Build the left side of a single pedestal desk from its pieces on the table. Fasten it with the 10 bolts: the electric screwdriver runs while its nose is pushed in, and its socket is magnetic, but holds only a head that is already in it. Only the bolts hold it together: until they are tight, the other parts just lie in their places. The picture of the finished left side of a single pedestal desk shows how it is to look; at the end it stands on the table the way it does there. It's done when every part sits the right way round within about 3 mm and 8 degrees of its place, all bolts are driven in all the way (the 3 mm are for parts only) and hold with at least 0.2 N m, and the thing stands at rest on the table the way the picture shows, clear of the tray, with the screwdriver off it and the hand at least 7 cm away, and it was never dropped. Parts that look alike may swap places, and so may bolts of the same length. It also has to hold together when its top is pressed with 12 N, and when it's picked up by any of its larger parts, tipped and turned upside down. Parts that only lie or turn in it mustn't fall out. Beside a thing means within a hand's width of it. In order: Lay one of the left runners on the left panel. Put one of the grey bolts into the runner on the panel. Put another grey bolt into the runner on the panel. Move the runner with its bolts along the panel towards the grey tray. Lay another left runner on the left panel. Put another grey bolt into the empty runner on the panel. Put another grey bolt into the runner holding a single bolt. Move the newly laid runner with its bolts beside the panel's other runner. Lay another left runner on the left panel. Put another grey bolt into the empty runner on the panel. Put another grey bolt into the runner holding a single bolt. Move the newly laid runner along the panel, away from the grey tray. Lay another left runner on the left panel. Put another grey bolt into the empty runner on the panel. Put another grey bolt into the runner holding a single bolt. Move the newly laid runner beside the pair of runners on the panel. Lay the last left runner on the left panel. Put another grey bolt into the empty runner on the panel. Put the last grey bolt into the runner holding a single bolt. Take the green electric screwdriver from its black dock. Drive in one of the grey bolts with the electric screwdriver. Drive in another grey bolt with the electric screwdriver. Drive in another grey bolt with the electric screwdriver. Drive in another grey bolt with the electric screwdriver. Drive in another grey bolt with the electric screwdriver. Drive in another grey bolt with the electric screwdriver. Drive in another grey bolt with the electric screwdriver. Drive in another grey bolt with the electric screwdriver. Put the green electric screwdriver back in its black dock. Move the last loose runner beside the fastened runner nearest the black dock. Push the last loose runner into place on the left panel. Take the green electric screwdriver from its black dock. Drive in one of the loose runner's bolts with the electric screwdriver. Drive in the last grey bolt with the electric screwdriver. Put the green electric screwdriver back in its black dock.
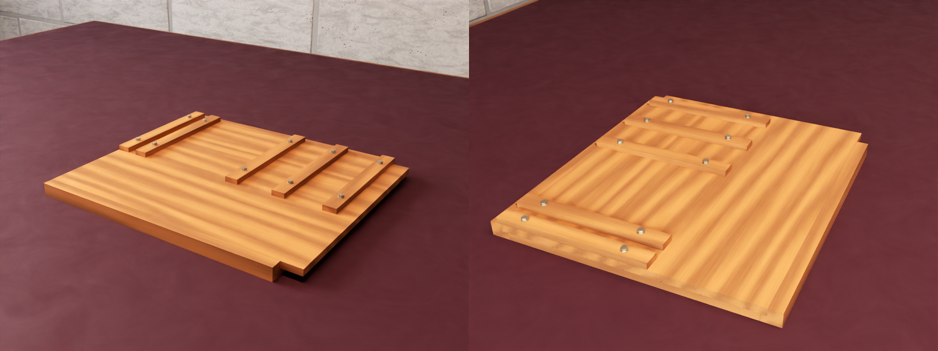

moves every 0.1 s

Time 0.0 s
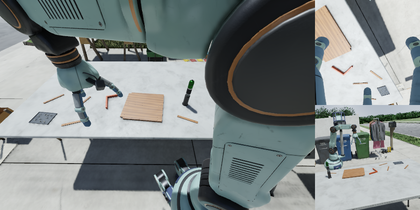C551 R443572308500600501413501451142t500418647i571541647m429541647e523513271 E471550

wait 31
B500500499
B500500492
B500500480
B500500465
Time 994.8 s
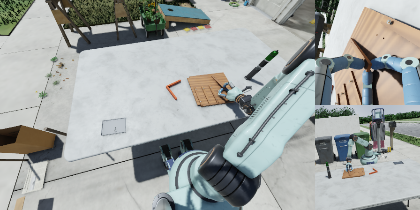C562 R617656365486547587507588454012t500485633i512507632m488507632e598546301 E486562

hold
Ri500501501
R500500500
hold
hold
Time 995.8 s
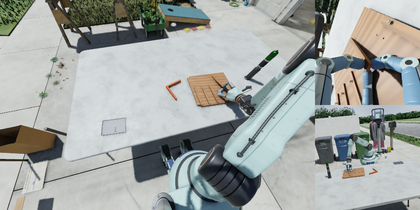C562 R617656365486547587507588453012t500485633i512507633m488507632e598546301 E486562

Ri500502500
hold
Rt500498500i503503500m497502500
Rt500496500i505504500m496503500
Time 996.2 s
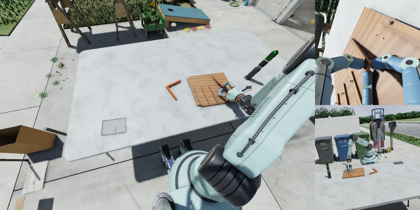C562 R617656365486547587507588453015t500484633i513507632m487507632e598546301 E486562

Ri506504501
Ri505504502m497502501
Rt500498500i505505502m496502501
Rt500495500i508507501m493504501
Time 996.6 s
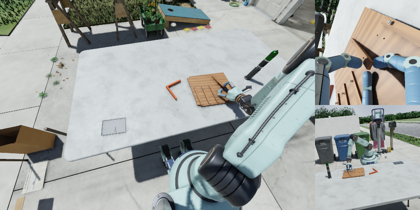C562 R617656365486547587507588453022t500481633i517509632m483509632e598545301 E486562

Ri508507501m493505501
Ri507507501
Ri506506502m496504501
R500501499
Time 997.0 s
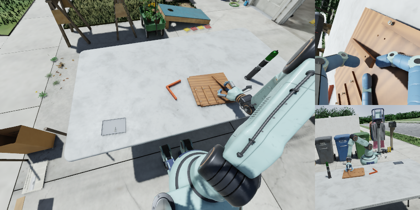C562 R617655365486547587507588453032t500477633i522511632m478511632e597545301 E486562

R501498497500500500500i504506502
R501492496499499497500i502505502m499503501
R501485495498497493500t500499500i502505501m499502500
R501483499495491485500i499499500m501499500
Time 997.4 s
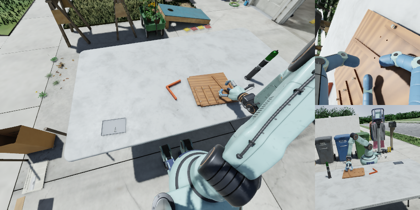C562 R617651363486551585516586451038t500476633i525517634m477514633e595541298 E486562

R501487504491485476500t500499500i497497499
R501490508489481472500i497496499
R500490509488479471500t500498500i499498499m499500499
R501490508488477471500
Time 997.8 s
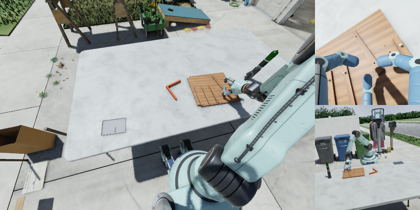C562 R618647366488569571564560452036t500474633i523513633m477513633e587532295 E486562

R501491508488475473500t500498500
R501491509488474475500
R500491509488473477500t500498500i502501500m499501500
R501491509487472479500
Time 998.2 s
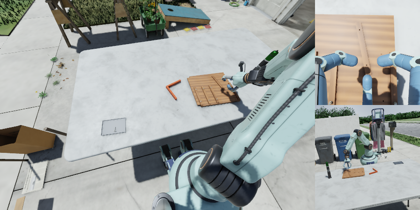C562 R618643370491584553595523479039t500472633i524514632m476514632e580529295 E486562

R501492508486470480500
R501492508486469482500
R501492508486468484500t500498500i502501500m498501500
R500493508486467486500t500497500
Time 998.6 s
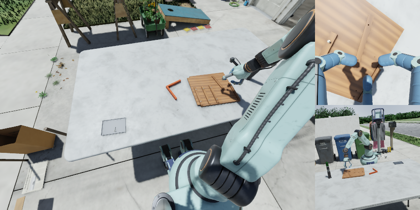C562 R619640373494595531597498524042t500471633i525515633m475515632e577530298 E486562

R500493508486466488500i502501500m498501500
R501492508485465489500
R501493508485466491500
R501494507487471494500
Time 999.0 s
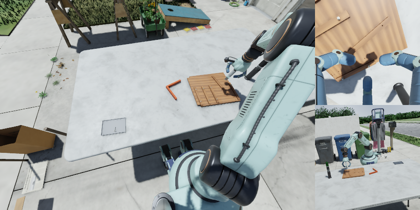C562 R620637376499600508571495570046t500469633i527516633m473515632e577536305 E486562

R501496505490478497500
R500497503494487499500
hold
hold
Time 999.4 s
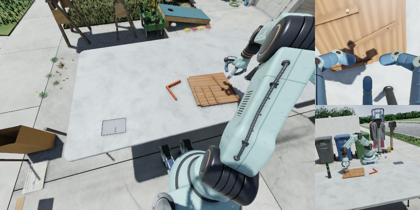C562 R620636377500600500559500581046t500469633i527516633m473515632e578540308 E486562

R500501500500500500500
hold
hold
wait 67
R496500498500499500500
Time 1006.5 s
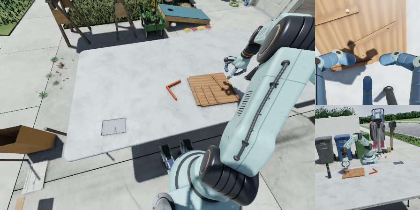C562 R620636377500600500559500581046t500469633i527516633m473515632e578540308 E486562

R489501495500498500500
R479501491500497500500
R470503487500496500500t500502500i498499500m502499500
R462503483500494500500i496498499m503498499
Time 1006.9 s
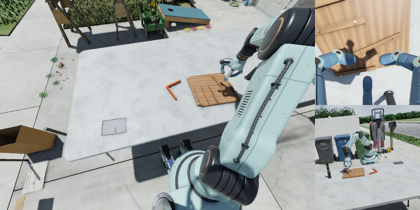C562 R611637373500600500555500584045t500469633i526515633m474515632e573535306 E486562

R455504479500493500500t500506497i490494495m509494495
R452504478500492500500t500502500i499499500m501500500
R452505478499492500500t500502501i500500502m500500502
R453505479499493500500t500501501i500500502m500500502
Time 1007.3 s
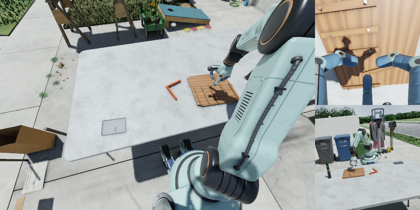C562 R591639364501600500545499589036t500473632i522513632m478513631e562526299 E486562

R451506479499493501500t500504498i496498498m504498498
R452505478500492501500t500500501i501500500m500500501
R451505478500492501500t500501501i500500501m500500501
R453504479499493501500t500501500i499499500m501499500
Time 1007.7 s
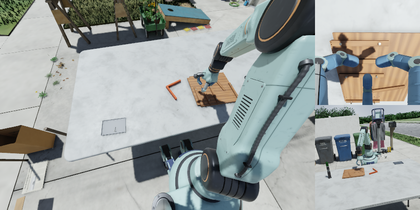C562 R570641354500600501534499594033t500475633i521512632m479512632e553520292 E486562

R452505478499493501500t500501500i500500501m500500501
R452505478500492500500
R452505478500492500500t500502501i499500501m501500501
R452505478499493501500t500502499i497499498m503498498
